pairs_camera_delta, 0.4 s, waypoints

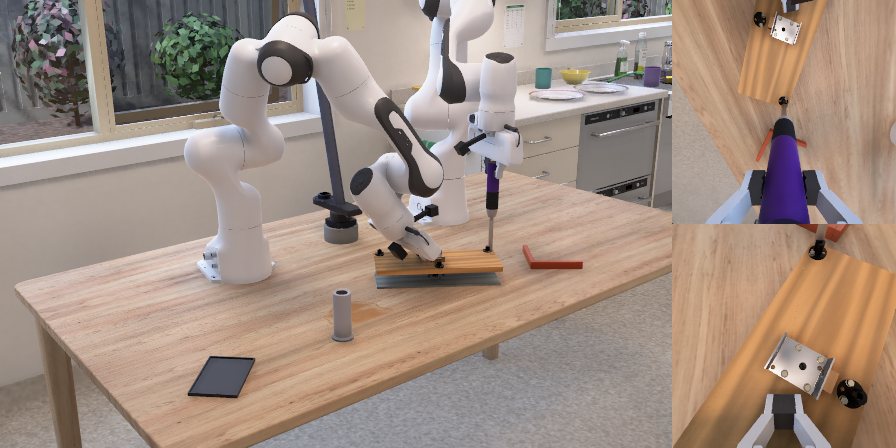R 213 76 1979, 55 63 54, 51 26 -82, 0. L 392 -131 1971, 1 95 31, -36 -29 89, 30. Camera 768, -2 -95 -31

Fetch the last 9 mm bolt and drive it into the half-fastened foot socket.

R: position x=+0 y=+3 z=+1 rotation rx=+0.0 ry=-0.1 rz=+0.1 grip=+1 | L: position x=-1 y=-2 z=+0 rotation rx=+0.1 ry=+0.1 rz=-0.3 grip=-30
